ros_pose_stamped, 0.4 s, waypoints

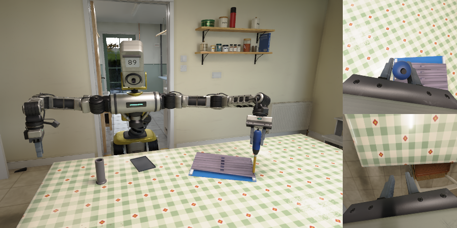R 309 -468 142, 0 0 -100, 98 18 0, 30. L 558 499 185, 39 -33 -86, -65 -76 0, 33. Base. Camera 1322 -116 554, -93 25 -25, 26 96 0
right_pose: {position: {x: 0.3092, y: -0.4679, z: 0.1417}, orientation: {x: -0.641, y: -0.767, z: -0.001, w: 0.001}}
right_gripper: {position: 0.0295}
left_pose: {position: {x: 0.5584, y: 0.4990, z: 0.1852}, orientation: {x: 0.904, y: -0.333, z: 0.251, w: 0.092}}
left_gripper: {position: 0.0335}
base: {forward: 0.0000, left: 0.0000, turn_left: 0.000}

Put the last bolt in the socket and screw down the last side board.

right_pose: {position: {x: 0.3098, y: -0.4671, z: 0.1419}, orientation: {x: -0.641, y: -0.767, z: -0.001, w: 0.001}}
left_pose: {position: {x: 0.5584, y: 0.4990, z: 0.1832}, orientation: {x: 0.904, y: -0.333, z: 0.250, w: 0.093}}
left_gripper: {position: 0.0000}
base: {forward: 0.0009, left: 0.0000, turn_left: 0.000}
